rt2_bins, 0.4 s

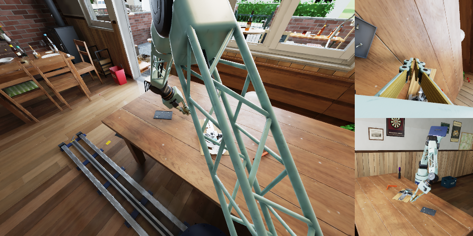R 667 553 827, 47 -36 -81, 55 -60 58, 6. Base. Head 32 45. Camera 49 254 1444, 60 38 -71, 54 -84 0

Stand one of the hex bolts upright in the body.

0 143 92 128 179 139 38 255 128 128 128 128 128
